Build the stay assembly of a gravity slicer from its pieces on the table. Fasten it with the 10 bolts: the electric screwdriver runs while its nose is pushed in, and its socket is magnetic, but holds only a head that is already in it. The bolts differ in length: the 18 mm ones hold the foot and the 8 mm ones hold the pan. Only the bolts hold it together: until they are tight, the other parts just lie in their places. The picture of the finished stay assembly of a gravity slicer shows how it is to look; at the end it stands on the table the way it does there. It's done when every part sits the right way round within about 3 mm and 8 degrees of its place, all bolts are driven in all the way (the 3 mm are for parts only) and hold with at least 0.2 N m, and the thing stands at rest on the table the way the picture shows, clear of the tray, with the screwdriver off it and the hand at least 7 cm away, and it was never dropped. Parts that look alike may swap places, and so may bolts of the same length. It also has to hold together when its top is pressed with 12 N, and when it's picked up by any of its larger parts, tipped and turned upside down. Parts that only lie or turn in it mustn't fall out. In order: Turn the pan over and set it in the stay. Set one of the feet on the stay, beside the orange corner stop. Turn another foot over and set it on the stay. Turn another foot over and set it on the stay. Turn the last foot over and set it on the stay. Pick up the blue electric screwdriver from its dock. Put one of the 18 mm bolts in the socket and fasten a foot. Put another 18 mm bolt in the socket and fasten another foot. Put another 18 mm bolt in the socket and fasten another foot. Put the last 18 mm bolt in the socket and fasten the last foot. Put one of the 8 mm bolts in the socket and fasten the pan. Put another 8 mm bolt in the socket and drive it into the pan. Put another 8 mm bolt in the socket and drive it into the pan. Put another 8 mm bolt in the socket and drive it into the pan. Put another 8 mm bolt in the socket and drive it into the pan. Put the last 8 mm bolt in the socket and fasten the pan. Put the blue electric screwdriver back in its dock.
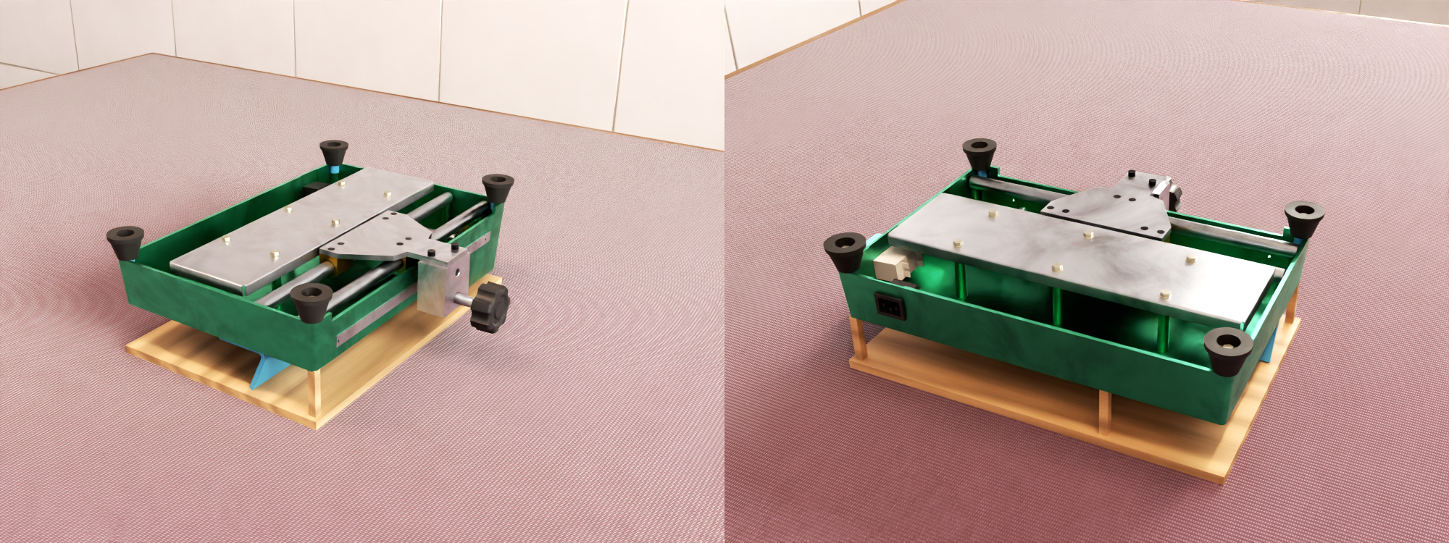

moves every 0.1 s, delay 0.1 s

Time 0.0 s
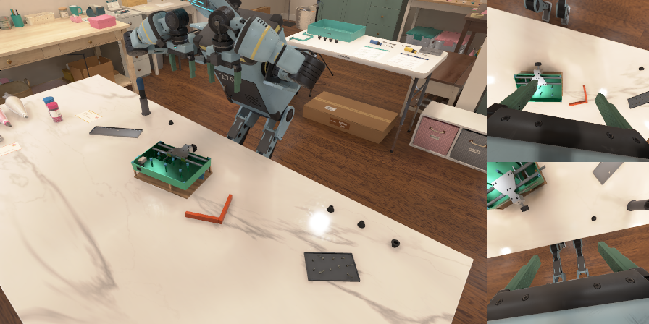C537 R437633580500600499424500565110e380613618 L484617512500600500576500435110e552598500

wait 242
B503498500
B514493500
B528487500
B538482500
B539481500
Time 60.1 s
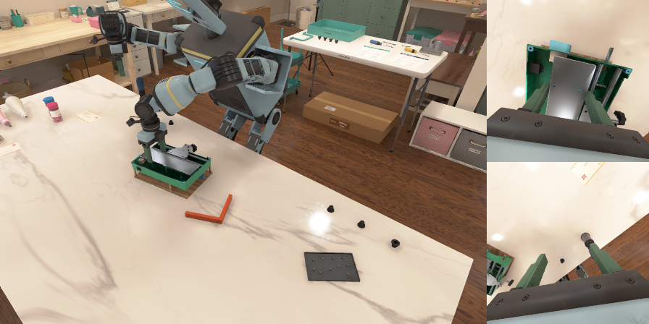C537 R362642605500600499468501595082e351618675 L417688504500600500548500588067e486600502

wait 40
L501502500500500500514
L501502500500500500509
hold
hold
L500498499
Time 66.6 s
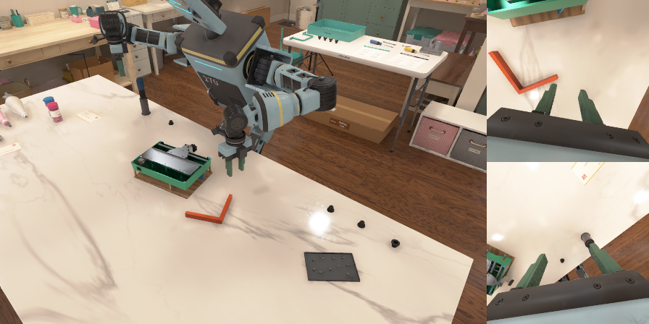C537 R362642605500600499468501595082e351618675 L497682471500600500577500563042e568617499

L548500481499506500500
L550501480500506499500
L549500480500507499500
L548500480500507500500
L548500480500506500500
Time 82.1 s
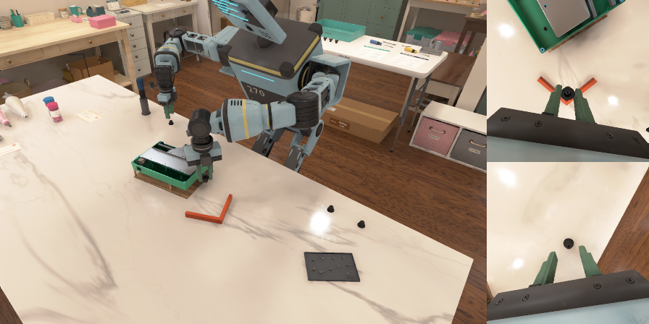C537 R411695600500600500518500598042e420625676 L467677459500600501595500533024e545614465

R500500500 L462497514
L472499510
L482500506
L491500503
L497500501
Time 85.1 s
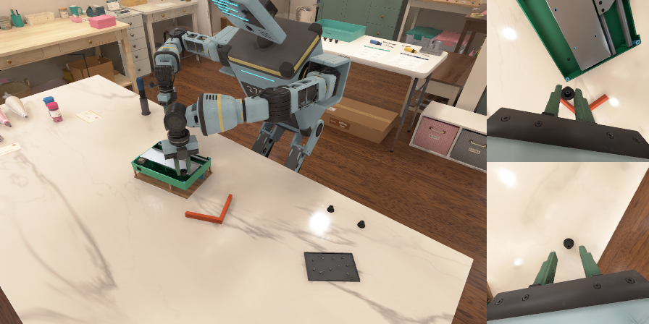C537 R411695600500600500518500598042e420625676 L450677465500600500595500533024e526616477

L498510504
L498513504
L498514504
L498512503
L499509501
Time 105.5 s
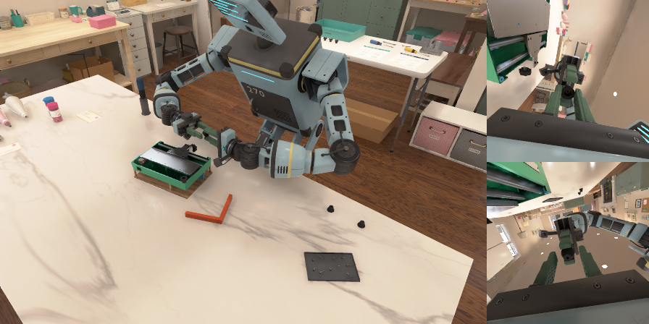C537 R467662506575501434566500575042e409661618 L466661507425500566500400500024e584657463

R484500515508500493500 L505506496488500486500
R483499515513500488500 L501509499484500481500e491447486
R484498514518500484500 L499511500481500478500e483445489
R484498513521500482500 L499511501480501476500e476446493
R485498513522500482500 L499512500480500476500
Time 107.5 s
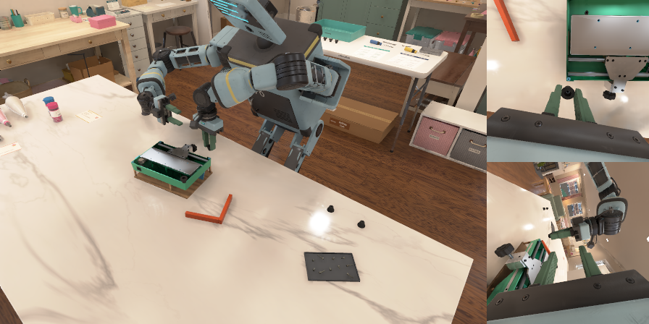C537 R438659530575500434500400500042e404641641 L469676504500600500424500565024e536590478

hold
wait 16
L500502500
L499505499
L498508499
L497511498
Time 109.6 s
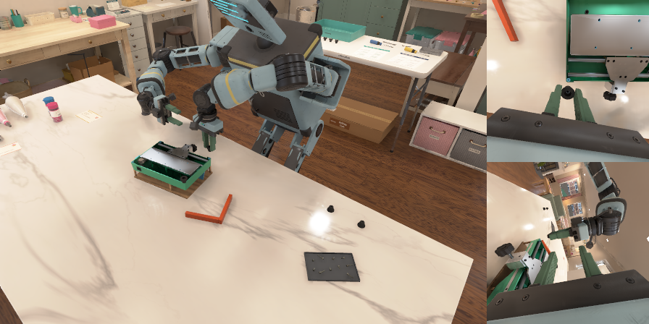C537 R438659530575500434500400500042e404641641 L469677503500600500424500565024e535591478

L496514498
L497516498
L499512498
L500507499
L501505500
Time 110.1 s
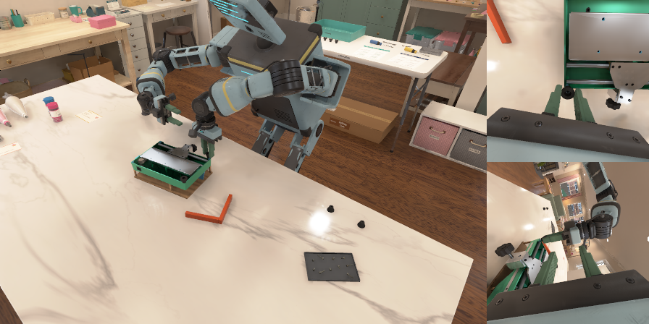C537 R438659530575500434500400500042e404641641 L468684502500600500424500565024e533595478

L501504500
hold
L500501499
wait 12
R500500500
hold
hold
hold
hold
hold
hold
hold
L500499499
hold
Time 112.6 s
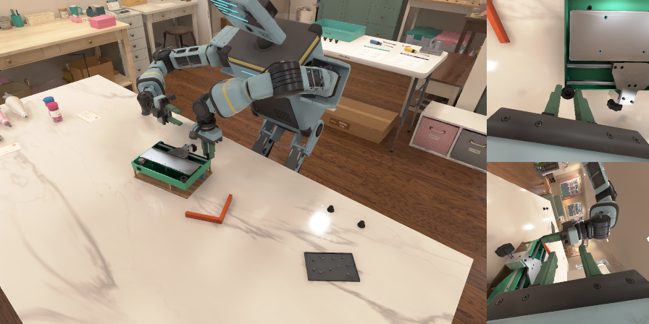C537 R438659530575500434500400500042e404641641 L468685502500600500424500565024e533596477

L501499500
L501500501
L500501500
hold
hold
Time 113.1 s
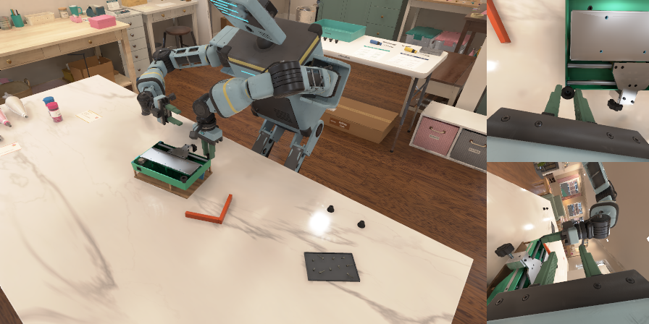C537 R438659530575500434500400500042e404641641 L468685502500600500424500565024e533596477

hold
L499501499
hold
L500501500
hold
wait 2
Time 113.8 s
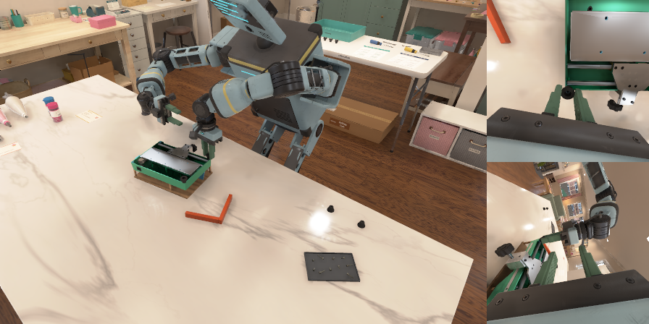C537 R438659530575500434500400500042e404641641 L468685502500600500424500565024e533596477

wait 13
L500500500
L500499500
hold
L500499501
hold
L500501501
hold
L501502500
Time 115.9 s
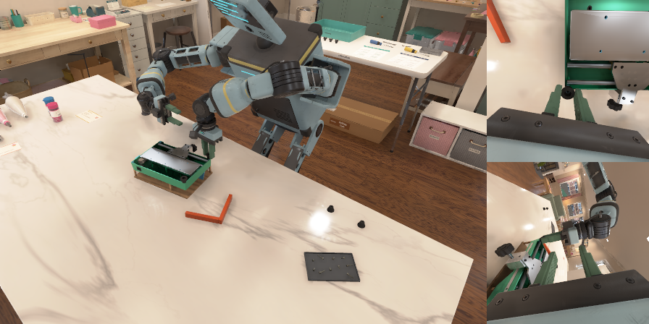C537 R438659530575500434500400500042e404641641 L468685503500600500424500565024e533596477

hold
hold
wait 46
L500501499500500499514
hold
hold
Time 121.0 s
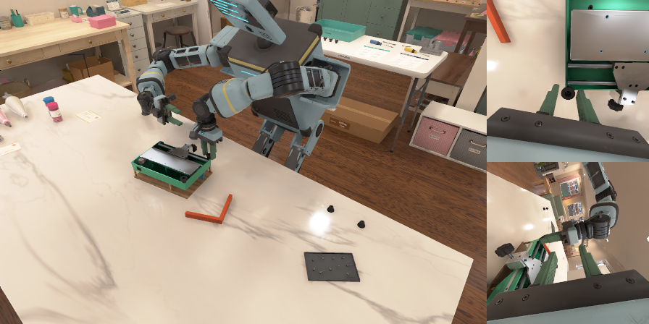C537 R438659530575500434500400500042e404641641 L468685502500600500424500565038e533596477

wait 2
L500497501
L500492501500501500500
L505485498500503500500
L513481493500506500505
L526486487500511500500
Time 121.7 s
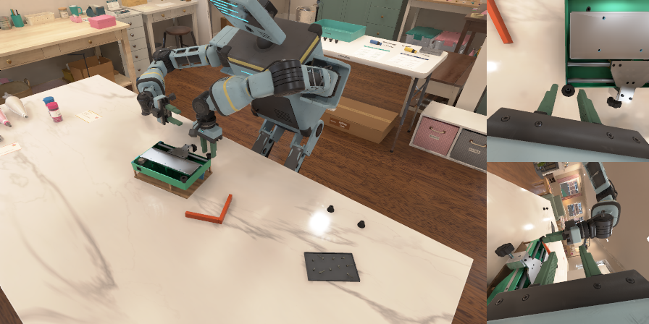C537 R438659530575500434500400500042e404641642 L469682502500600500426500567038e534594477

L539497482500516500500
L547505480500518500500
L549506480500518500500e549509477
L548504480500518500500
L546503480500518500503
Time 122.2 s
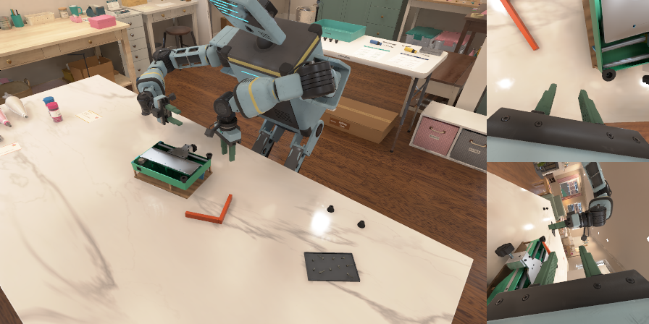C537 R438659530575500434500400500042e404641642 L490680493500600500448500585043e556593467

L545503479500518499500e552518486
L544506478500517499496
L544507478500517500500
L545506479500518500500e555523498
L546505480500518499500
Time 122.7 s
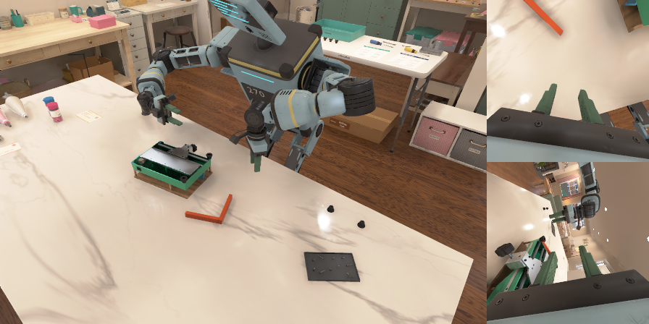C537 R438659530575500434500400500042e404641642 L515682481499600500479500598042e585602460

L548506480500518499500
L547507481500518500500e556524514
L546506481500518500500
L547507481499518499500e550523523
L546507482499518499500
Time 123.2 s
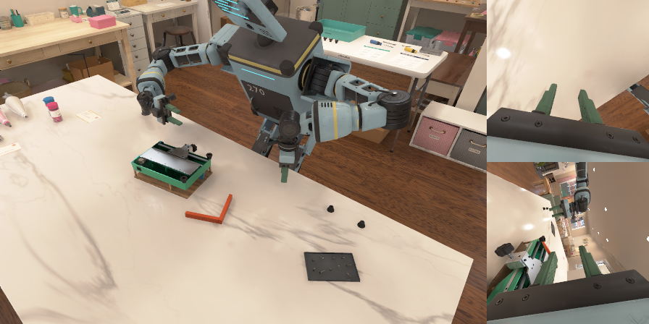C537 R438659530575500434500400500042e405639641 L541685470499600500514500599042e616615466

L545506481500518500500
L546505479500518500500
L546506479500518499500e533521531
L544505479500518499500
L540507481500517500500
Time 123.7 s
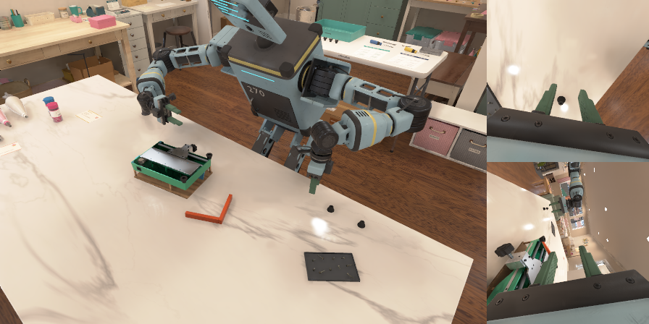C537 R438659530575500434500400500042e404641641 L566689458499600500546500589042e639627482

L534510483500515500500e515512521
L522512488499511499500
L507512494
L500509499500502499500
L499503500500501500500
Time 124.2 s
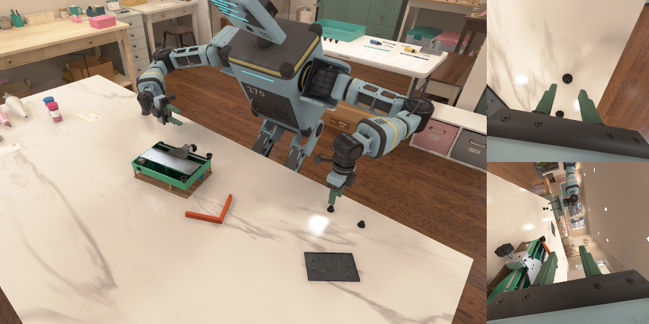C537 R438659530575500434500400500042e404640641 L581694451500600500565500576042e646632491

hold
L500500500
hold
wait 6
L500501500
L499504500
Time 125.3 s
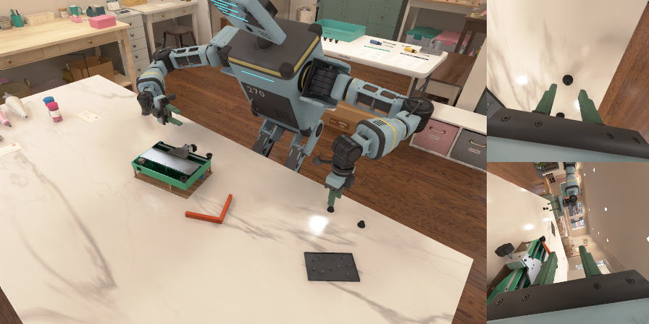C537 R438659530575500434500400500042e404640641 L581695451500600500566500575042e646632490

L497508501
L497513501
L497516501
L498516501
L499514500
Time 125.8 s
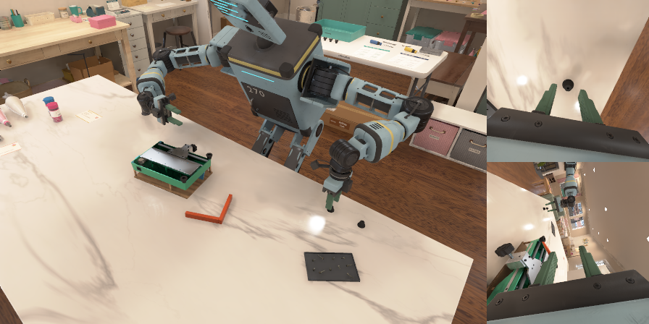C537 R438659530575500434500400500042e404640641 L579701451500600500566500575042e645631489

L499512500
L499510500
L499507499
L500504499
hold
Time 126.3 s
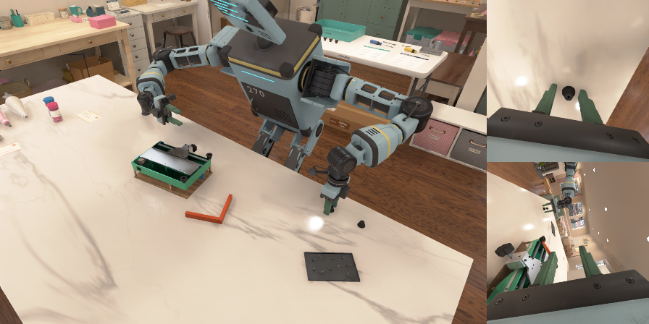C537 R438659530575500434500400500042e404640641 L579707451500600500566500575042e643630487

hold
L500502500500500500460
L500502500500500500460
L500502500500500500462
hold
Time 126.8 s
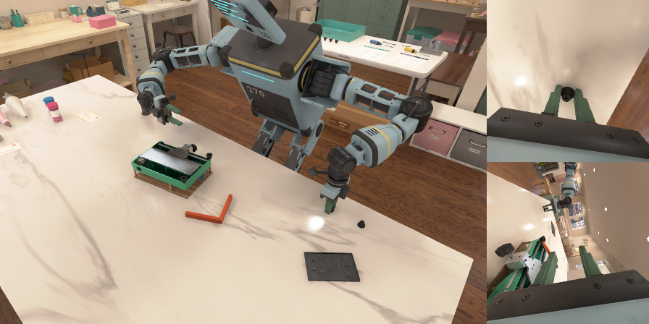C537 R438659530575500434500400500042e404640641 L579707451500600500566500575024e643630487

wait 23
R501500499 L500501499
R504500497 L500496499
R508499493 L499489500501500501500
R515497486 L498477502502500503500
R523495479 L495468504504500505500
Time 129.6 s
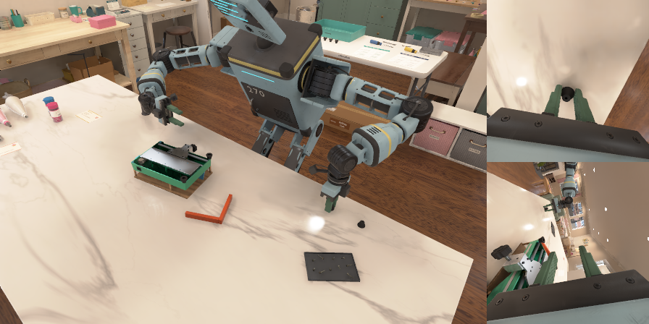C537 R441659528575500434500400500042e404641640 L579704451499600501566500575024e644630487

R530494474 L482464510508500508500
R532494471 L469466518511500512500
R530494473500500500500 L459473521512500514500
R527495478 L454482522512500514500
R519498485 L452486522512500514500
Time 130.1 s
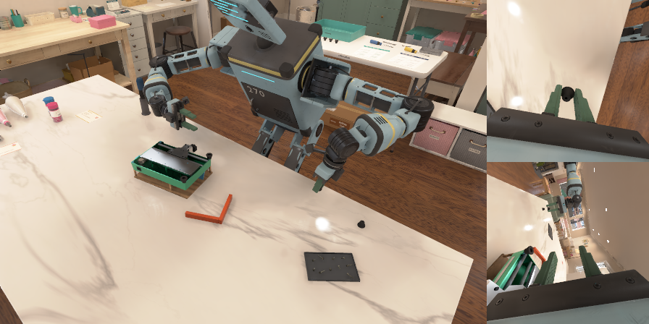C537 R457655514576500435500400500042e403644627 L564686459479596518566500575024e643629487

R511499491e500499488 L452487523513500514500
R505500496 L452488524512500514500
L453489524512499514500
R500500500 L451487526512499515500
L451484526512500515500
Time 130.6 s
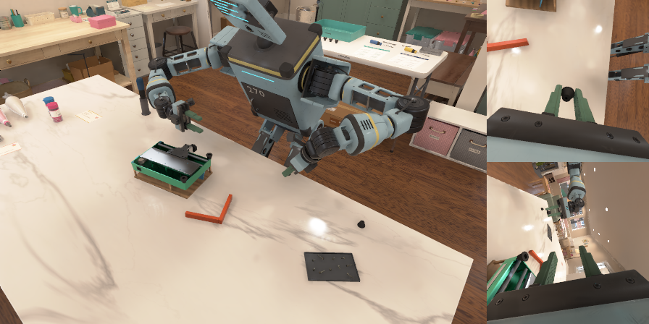C537 R461655510576500435500400500042e403644621 L538680472456581538565500576024e634624477

L453484525512500514500e478492483
L454484523512500514500
L454485521512499515500
L453487521512499514500
L452484522512500514500e467502483
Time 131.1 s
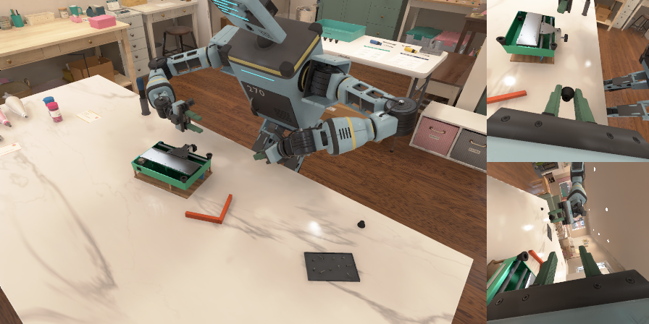C537 R461655510576500435500400500042e403644621 L512671486438557554565500576024e622622468

L452482523512500514500
L451483522512499514500
L451484523512499515500
L453484522512499515500e463525490
L455485521511499514500
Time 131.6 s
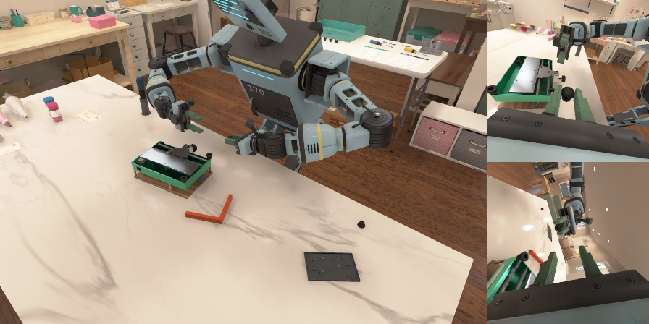C537 R461655510576500435500400500042e403644621 L486661499427525564566500575024e602628460

L459487519510499512500
L465490516509499511500
L475494510507499508500
L485497505504499505500
L493499503502500502500
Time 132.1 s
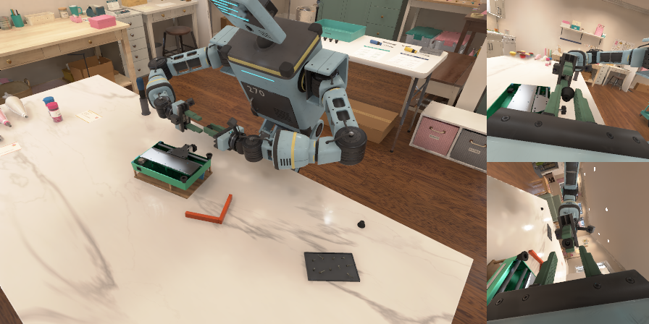C537 R461655510576500435500400500042e403644621 L467655507424501565565500576024e585643459

L498500501
L500500500
hold
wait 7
R502500498
R504499496
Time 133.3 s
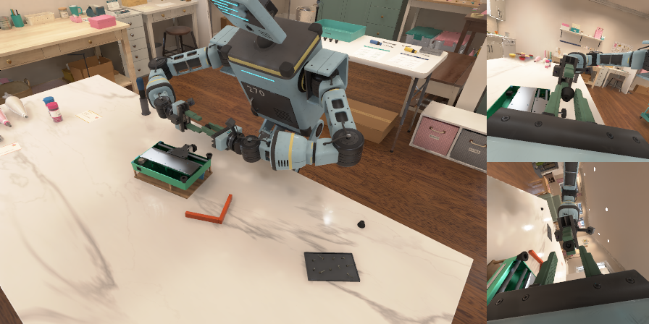C537 R461655510576500435500400500042e403644621 L466655507424500565565500576024e583645459

R507498494
R509499492
R510500492
R508500492
R507500494
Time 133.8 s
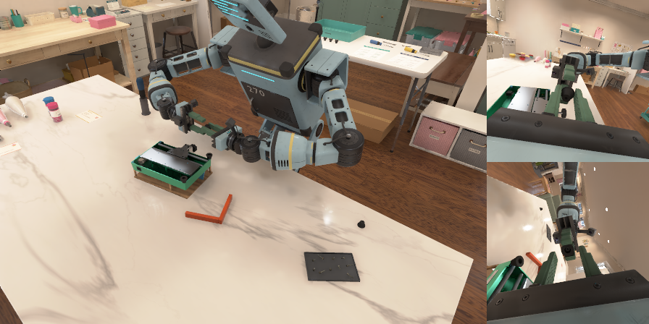C537 R466655506576500435500400500042e403645617 L466655507424500565565499576024e583645459

R505501496
R503501498
R501501498
hold
hold
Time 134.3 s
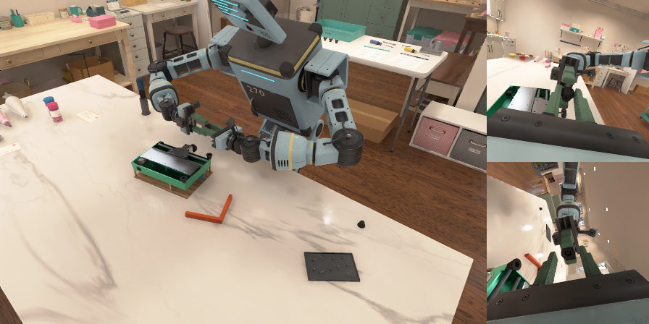C537 R468655505576500435500400500042e404645614 L466655507424500565565500576024e583645459

R500500500500500500460
R500500500500500500460
R500500500500500500462
R500500500
hold
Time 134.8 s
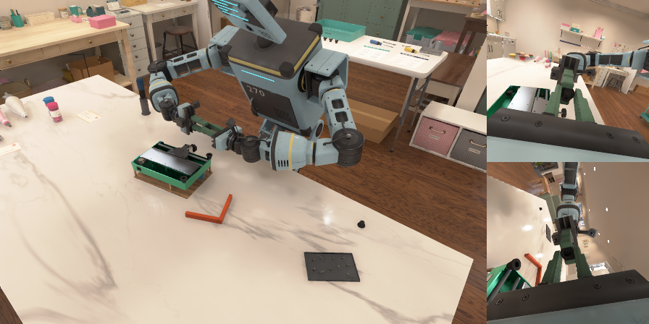C537 R468655504576500435500400500024e404645614 L466655507424500565565499576024e583645459

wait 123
L500500500500500500518
hold
hold
hold
R499500501 L501500499
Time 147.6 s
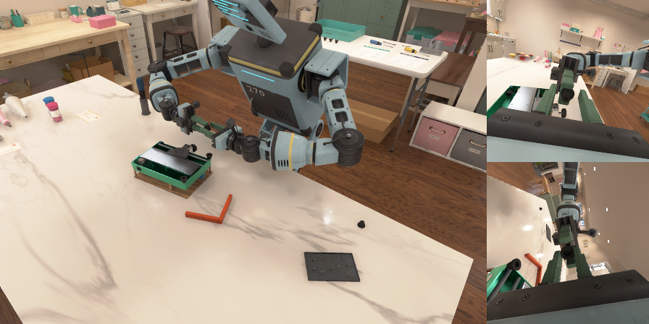C537 R468655505576500435500400500024e404645614 L466655507424500565565499576042e583644459

R495500504499500502500 L504500496
R490501506499500505500 L509501492499500499500
R484503503498499512500 L518503485498500498500
R479505500496498519500 L527505480496500496500
R476507497495497525500 L534509478493500492500e532474500
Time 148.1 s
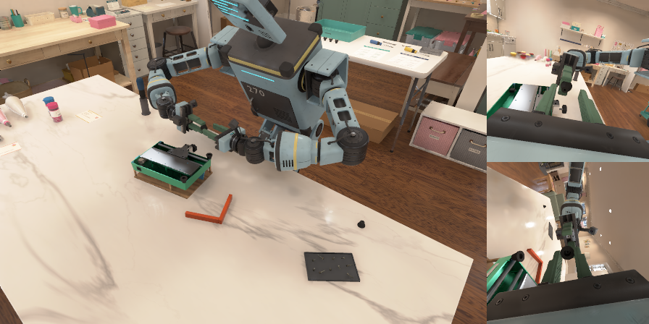C537 R463656506576506435510400502024e403642617 L471656504424502565565500576042e588643459

R474508496495495528500 L540512478491500489500
R474508495495494529500 L544512479490500488500
R474509494495493529500 L546512477490500488500
R474511494496492529500e501473487 L546513476490501488500
R473511494497490528500 L544515476489501488500
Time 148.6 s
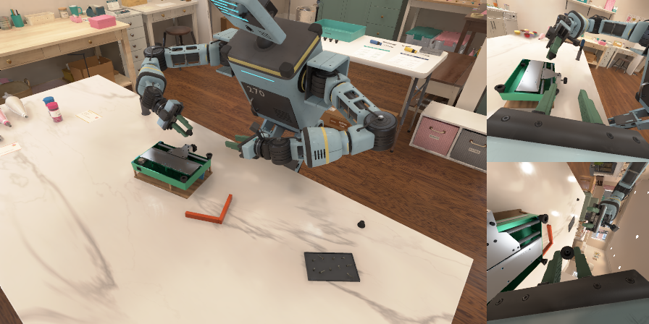C537 R449660504570538440556419515024e401628613 L493661491426526563565500576042e608630462

R472510495497488528500 L545516477489501488500
R472510496498487527500 L546516477490500487500
R473508496498486527500 L546516476490500487500
R474507496499485526500 L546516476489501488500
R473508495500484525500 L545515476490501488500
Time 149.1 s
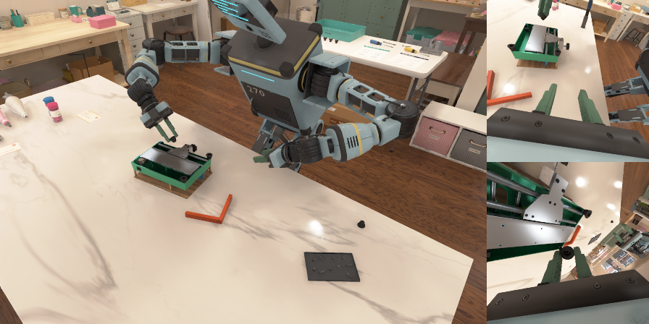C537 R434665502555568452584458535024e403617605 L518670478436553555565500576042e625625470

R472509495501483524500 L545513476490500487500
R471509495502482523500 L545512476489500487500
R471508494503481523500e511488474 L544512475489501488500
R471508495505480522500 L544511475490501488500e514503513
R472507495506479521500 L543511476490500488500
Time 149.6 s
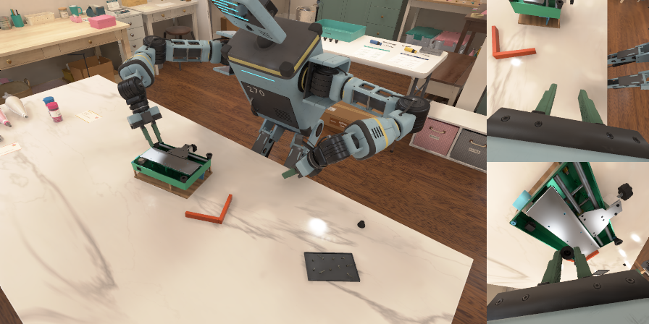C537 R419670499532589468578494563024e407612593 L543677465451576542565500576042e636625479

R473507496507479520500e515495472 L543512477489500487500
R473502495507478520500 L544511477489500488500
R472506496509478518500 L547512476490500488500
R473505495510478517500 L549511475490500487500
R477507496510481514500 L549513475490501488500
